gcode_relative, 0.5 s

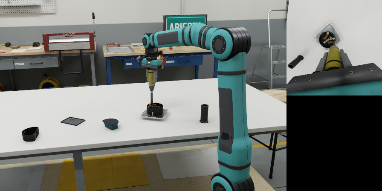R 639 231 208, 0 0 -100, 76 65 0, 37. Camera -814 509 607, 94 -15 -32, -16 -99 -2

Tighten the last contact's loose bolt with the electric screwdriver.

G91 G1 X-0.4 Y-0.3 Z-1.6 A0.0 B0.0 C0.0 S26.4
